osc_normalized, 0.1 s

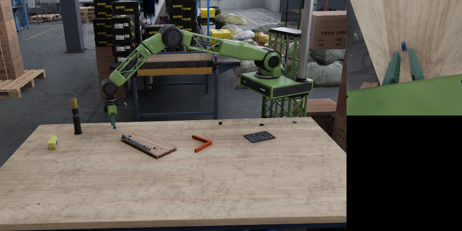R 1099 -76 24, -1 -1 -100, 9 100 -1, 21. Base. Camera 1462 1892 845, -33 -87 -37, -93 37 -3

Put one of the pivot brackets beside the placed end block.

[0.000, 0.001, -0.004, 0.000, 0.000, 0.000, 0.59, 0.000, 0.000, 0.000]
